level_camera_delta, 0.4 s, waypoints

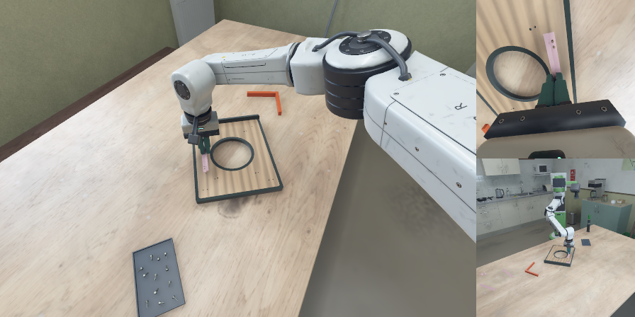R -102 491 423, 0 100 0, -98 0 -18, 6. Base. Head -25 52. Camera 548, 0 79 62, 100 0 0

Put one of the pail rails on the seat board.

R501520500500500500499
